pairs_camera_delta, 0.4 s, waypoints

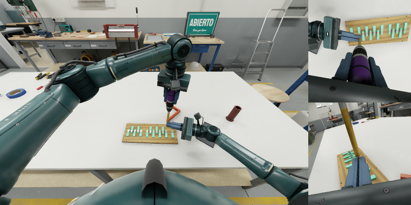R 79 118 570, -94 -14 32, 34 -63 70, 2. L 71 -11 456, 0 72 69, -94 -24 25, 32. Base. Head 0 42. Camera 564, 0 -74 -67

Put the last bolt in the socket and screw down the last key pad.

R: position x=+2 y=+1 z=-1 rotation rx=-0.2 ry=+1.4 rz=-1.4 grip=-2 | L: position x=+2 y=+1 z=-1 rotation rx=-0.3 ry=+18.2 rz=+16.2 grip=-32 | base forward=+0 left=+0 turn_left=+0.0
